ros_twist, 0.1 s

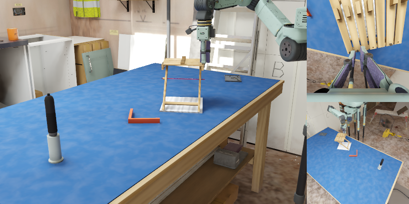R 575 189 226, -4 0 -100, 25 -97 -1, 12. Base. Camera -122 1554 529, 56 -77 -32, -81 -58 -1

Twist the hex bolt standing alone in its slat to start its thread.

twist: {linear: {x: 0.008, y: -0.004, z: 0.003}, angular: {x: 0.02, y: -0.02, z: 1.26}}
gripper: {position: 0.012}
cmd_vel: {linear: {x: 0.000, y: 0.000}, angular: {z: 0.00}}
